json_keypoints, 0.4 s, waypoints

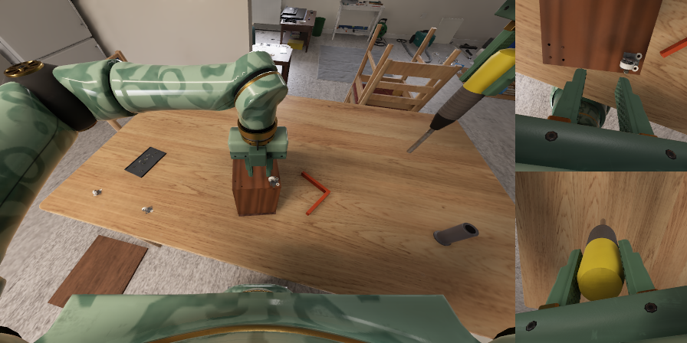R 447 -389 441, -1 9 -100, 99 13 0, 37. L 395 -5 249, 2 -3 -100, -2 -100 3, 32. Base. Head 0 54. Camera 146 -1 588, 59 0 -81, 0 -100 0
{"right": {"points": [448.1, -400.1, 560.0, 418.7, -392.8, 440.4, 475.3, -385.3, 440.6]}, "left": {"points": [392.7, -1.2, 368.6, 394.4, -31.3, 249.5, 395.6, 21.0, 247.8]}, "base": [0.0, 0.0, 0.000], "head": [0.000, 0.941]}

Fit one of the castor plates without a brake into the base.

{"right": {"points": [448.3, -399.1, 561.6, 436.8, -389.6, 442.1, 456.6, -387.0, 442.1]}, "left": {"points": [393.4, 89.5, 391.7, 388.0, 61.1, 272.3, 401.1, 111.8, 271.2]}, "head": [0.000, 0.939]}
